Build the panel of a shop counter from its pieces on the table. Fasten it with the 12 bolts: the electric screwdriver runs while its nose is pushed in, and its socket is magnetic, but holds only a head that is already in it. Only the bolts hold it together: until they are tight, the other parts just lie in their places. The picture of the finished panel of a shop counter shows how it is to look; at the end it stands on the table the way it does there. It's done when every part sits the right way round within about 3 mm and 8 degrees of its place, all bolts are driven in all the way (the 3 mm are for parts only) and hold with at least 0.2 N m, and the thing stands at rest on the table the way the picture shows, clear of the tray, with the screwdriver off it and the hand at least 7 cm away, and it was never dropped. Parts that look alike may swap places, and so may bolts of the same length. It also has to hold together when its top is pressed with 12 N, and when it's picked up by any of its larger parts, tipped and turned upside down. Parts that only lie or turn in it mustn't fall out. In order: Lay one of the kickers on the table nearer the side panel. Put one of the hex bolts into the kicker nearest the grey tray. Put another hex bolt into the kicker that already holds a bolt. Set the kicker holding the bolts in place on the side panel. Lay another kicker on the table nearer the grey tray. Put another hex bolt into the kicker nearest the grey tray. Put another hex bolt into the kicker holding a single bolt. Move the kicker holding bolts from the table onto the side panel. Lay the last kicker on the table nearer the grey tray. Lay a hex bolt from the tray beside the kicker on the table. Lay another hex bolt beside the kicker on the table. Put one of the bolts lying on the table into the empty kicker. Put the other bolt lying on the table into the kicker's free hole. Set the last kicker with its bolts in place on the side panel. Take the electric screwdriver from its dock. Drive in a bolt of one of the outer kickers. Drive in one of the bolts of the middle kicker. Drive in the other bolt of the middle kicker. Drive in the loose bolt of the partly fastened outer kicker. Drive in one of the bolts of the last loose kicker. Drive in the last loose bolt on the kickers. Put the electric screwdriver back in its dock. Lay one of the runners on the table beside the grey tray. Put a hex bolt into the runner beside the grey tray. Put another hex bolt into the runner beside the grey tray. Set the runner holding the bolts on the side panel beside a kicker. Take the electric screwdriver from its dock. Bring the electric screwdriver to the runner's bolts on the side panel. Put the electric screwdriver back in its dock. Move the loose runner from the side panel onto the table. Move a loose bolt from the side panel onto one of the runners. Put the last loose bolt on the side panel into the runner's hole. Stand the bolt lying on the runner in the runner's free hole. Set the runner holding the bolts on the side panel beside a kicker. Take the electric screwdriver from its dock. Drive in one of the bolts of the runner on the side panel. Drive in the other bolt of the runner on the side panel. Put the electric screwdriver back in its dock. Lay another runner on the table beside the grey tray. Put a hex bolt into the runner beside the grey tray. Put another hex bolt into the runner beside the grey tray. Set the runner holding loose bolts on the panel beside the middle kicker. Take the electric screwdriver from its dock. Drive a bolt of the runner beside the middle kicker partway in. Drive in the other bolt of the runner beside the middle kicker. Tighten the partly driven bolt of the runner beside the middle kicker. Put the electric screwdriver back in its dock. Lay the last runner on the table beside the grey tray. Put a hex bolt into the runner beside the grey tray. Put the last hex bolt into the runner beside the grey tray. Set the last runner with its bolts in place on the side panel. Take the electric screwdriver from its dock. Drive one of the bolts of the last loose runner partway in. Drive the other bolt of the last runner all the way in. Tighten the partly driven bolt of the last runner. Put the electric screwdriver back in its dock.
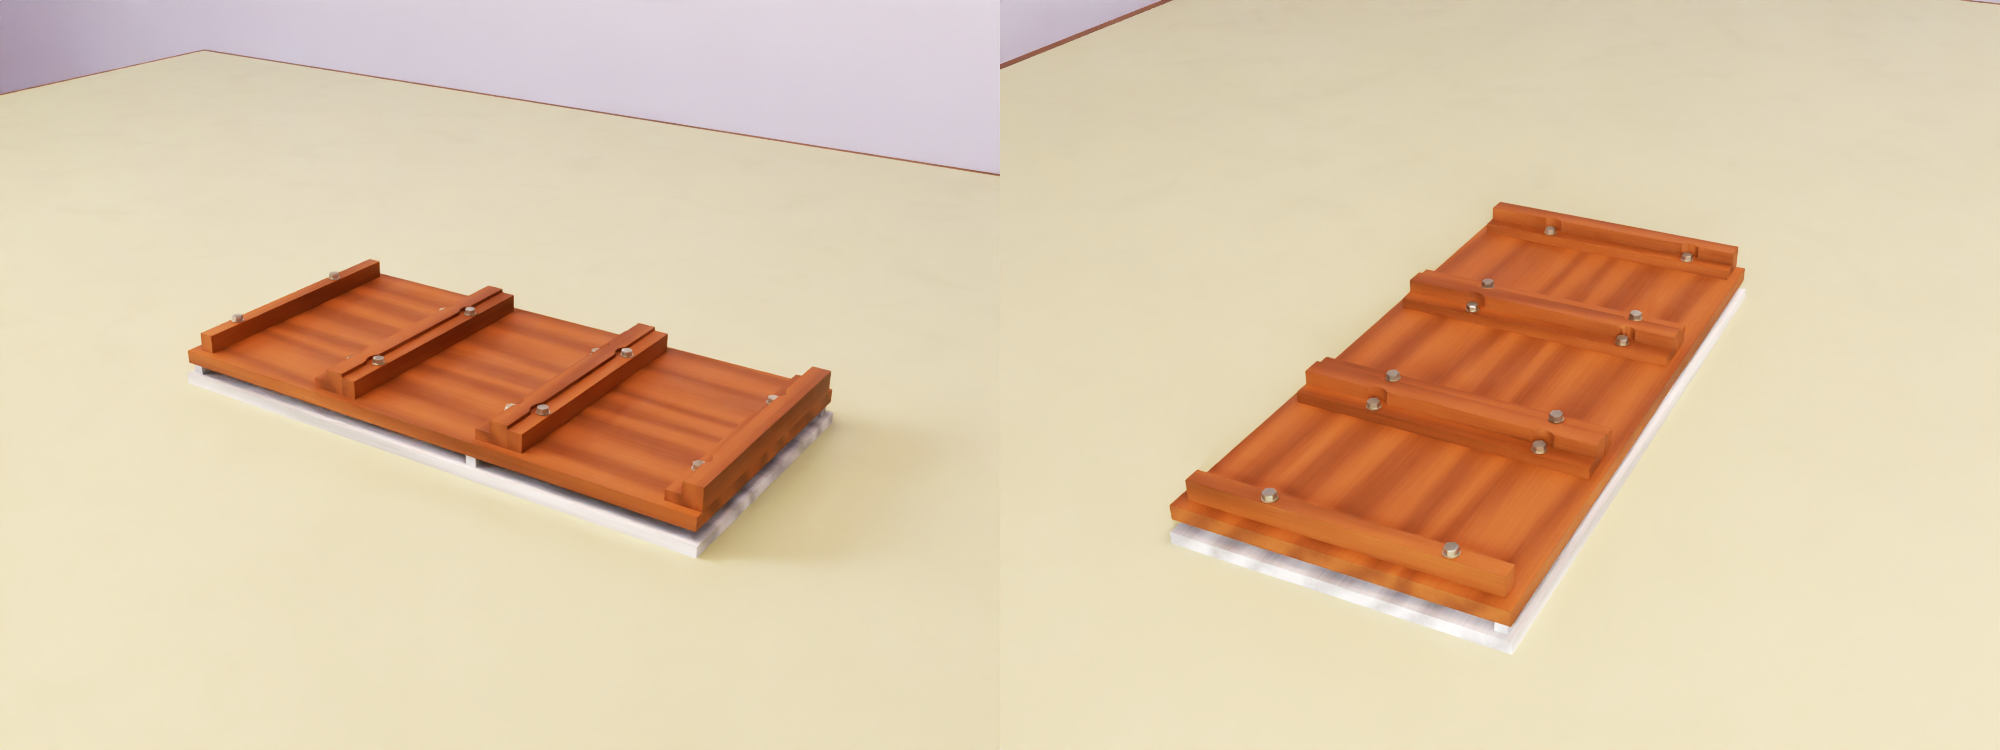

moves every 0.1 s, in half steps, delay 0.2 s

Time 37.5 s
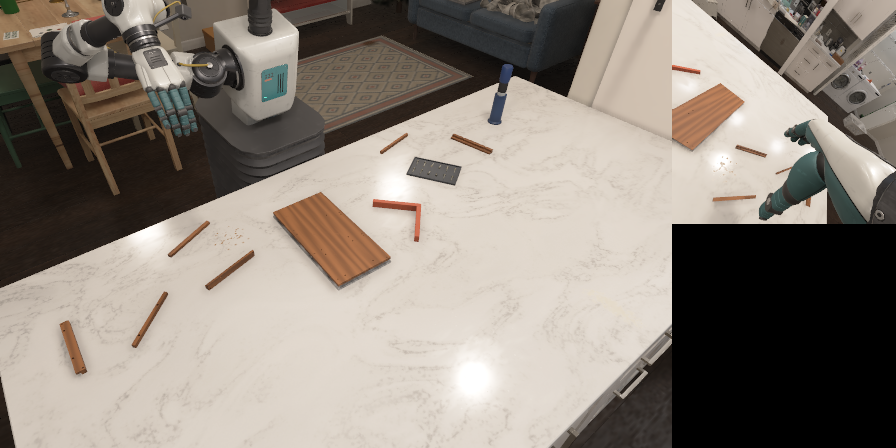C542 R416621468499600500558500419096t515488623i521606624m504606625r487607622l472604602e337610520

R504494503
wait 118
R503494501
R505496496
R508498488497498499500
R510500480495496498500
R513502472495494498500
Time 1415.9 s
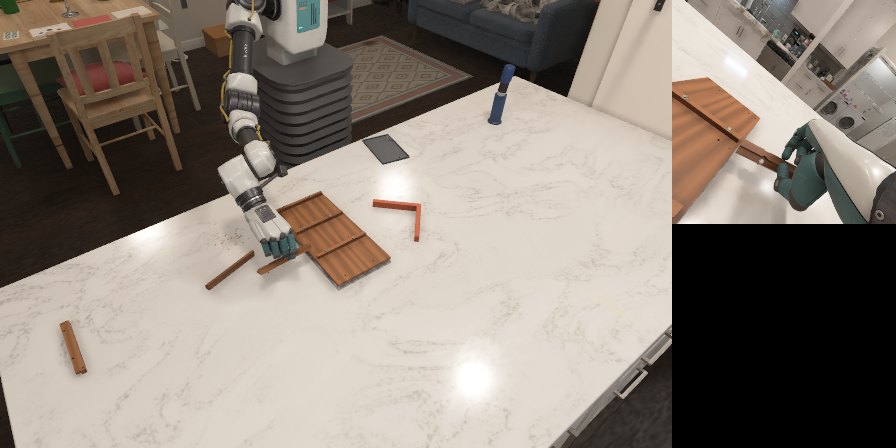C542 R469695437518595476559470425000t517535607i519555607m506544566r490541559l479541554e431656544

hold
hold
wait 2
Ri500498499
hold
hold
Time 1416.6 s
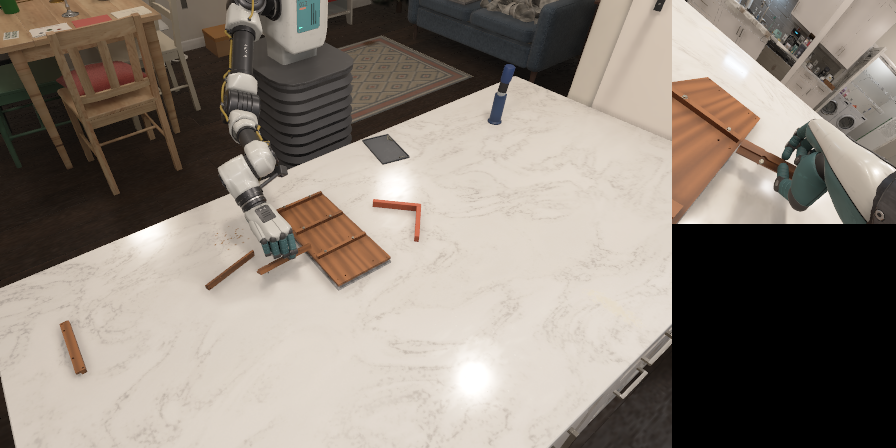C542 R468695437518595476559470425000t517535607i519555607m506544566r490541559l479541554e431656544

hold
hold
hold
hold
hold
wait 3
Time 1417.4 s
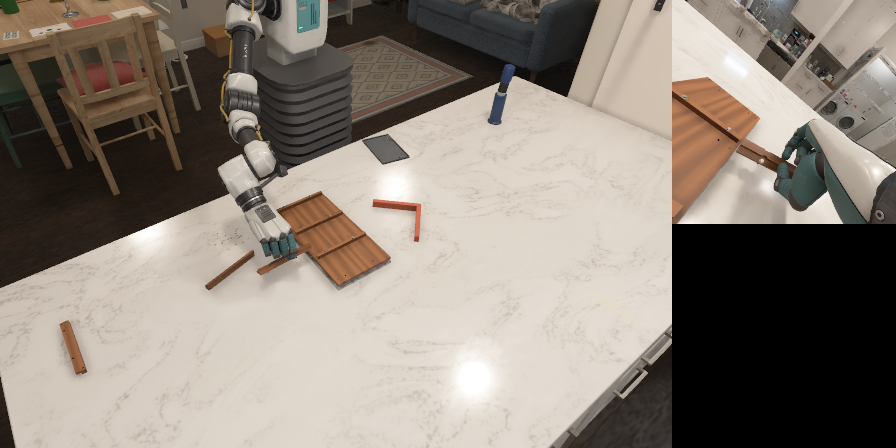C542 R468695437518595476559470425000t517535607i519556608m506544566r490541559l479541554e431656544

hold
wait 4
Rt501504497
hold
Rt501504498
hold
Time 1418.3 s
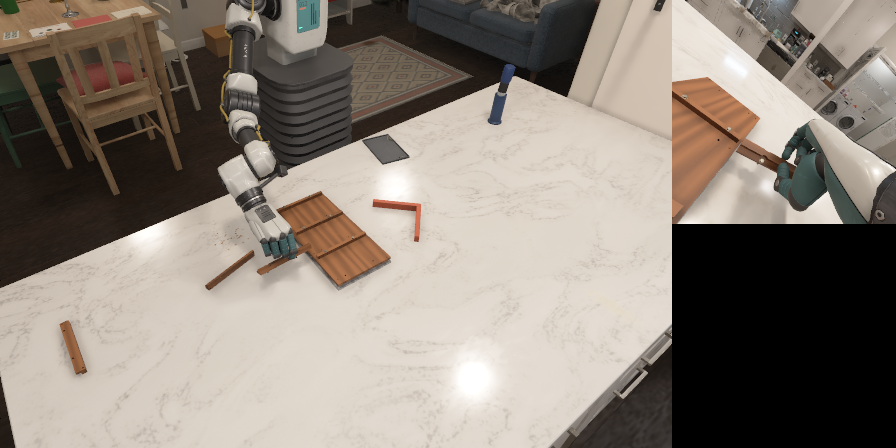C542 R468695437518595476559470425000t517536606i519556608m506544566r490541559l479541554e431656544

hold
hold
hold
hold
hold
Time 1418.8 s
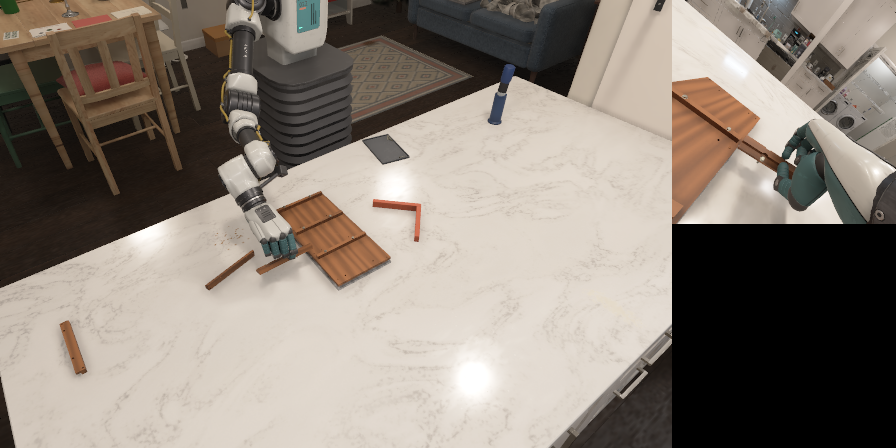C542 R468695437518595476559470425000t517536606i519556608m506544566r490541559l479541554e431656544

Rt501503498
hold
hold
hold
hold
hold
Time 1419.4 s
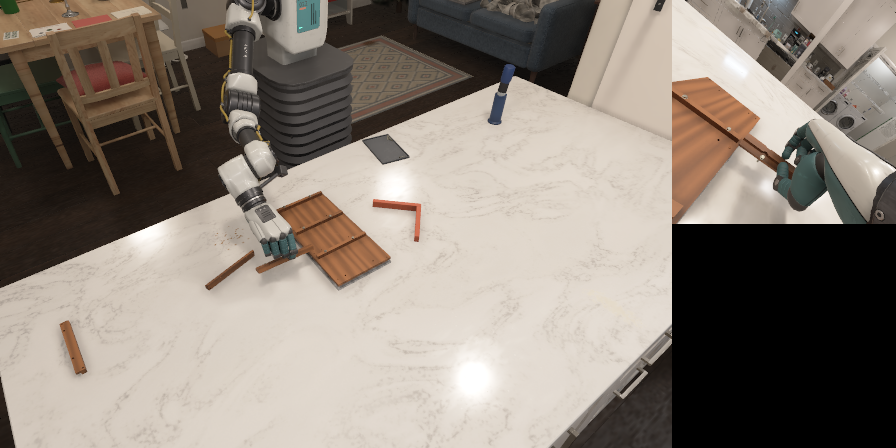C542 R468695437518595476559470425000t518535606i519556608m506544566r490541559l479541554e431656544

hold
hold
hold
hold
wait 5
Rt500503499
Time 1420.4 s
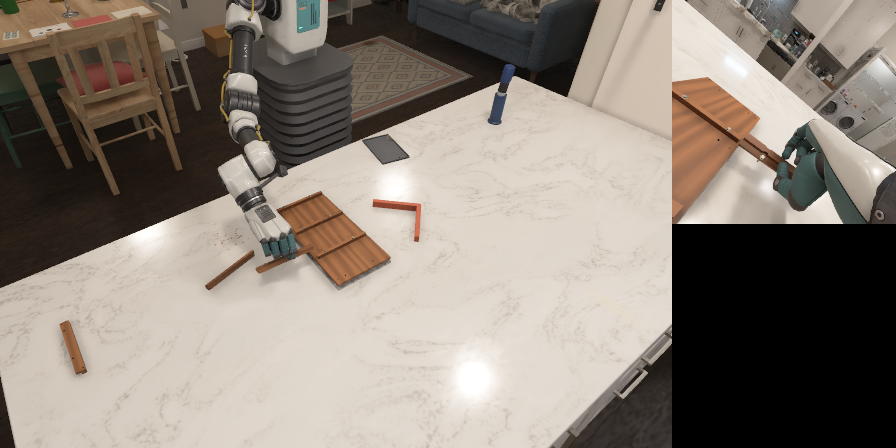C542 R468695437518595476559470425000t518535606i519556608m506544566r490541559l479541554e431656544

hold
hold
hold
hold
hold
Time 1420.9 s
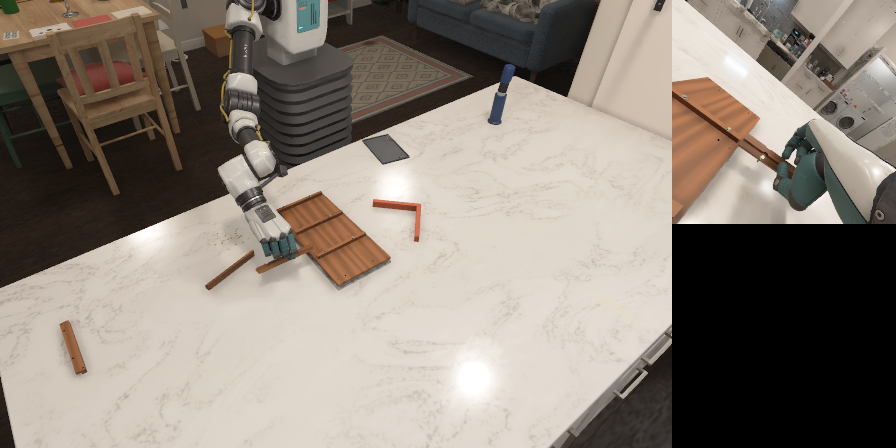C542 R468695437518595476559470425000t518536606i519556608m506544566r490541559l479541554e431656544

hold
hold
hold
hold
hold
